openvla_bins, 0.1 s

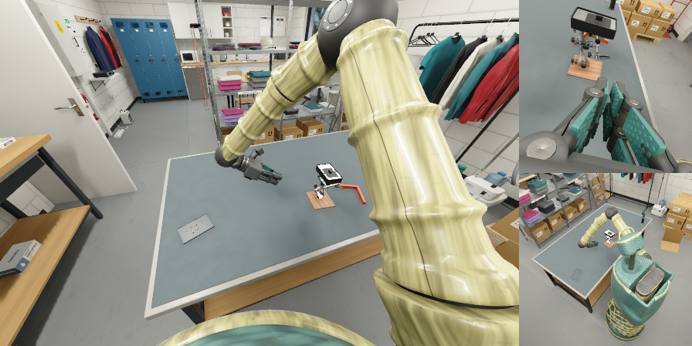R 70 22 736, 83 37 41, 11 61 -78, 6. Base. Head -9 38. Camera 711, 0 -79 -62

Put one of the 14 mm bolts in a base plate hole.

144 120 126 129 128 115 0 128 128 128 128 128
